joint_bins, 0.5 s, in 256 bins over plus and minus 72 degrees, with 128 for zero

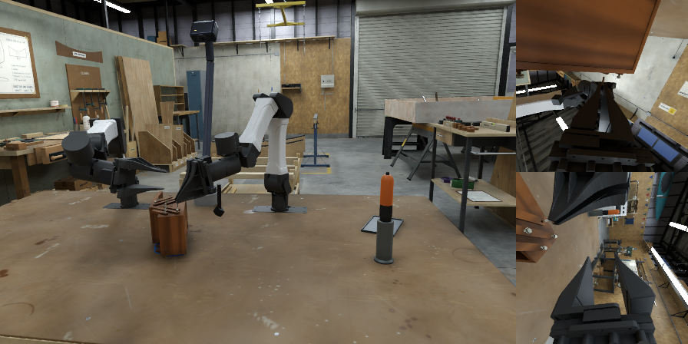R joints 21 50 47 30 19 46, 497 51 216, -10 97 -20, -15 19 97, 40. L joints 24 -4 141 -37 69 -4, 433 70 144, 69 -70 -17, 71 70 1, 6. Camera 1331 450 419, -96 -17 -21, -17 99 -3

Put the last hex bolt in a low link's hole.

128 128 128 128 128 128 137 128 129 128 128 128 128 0
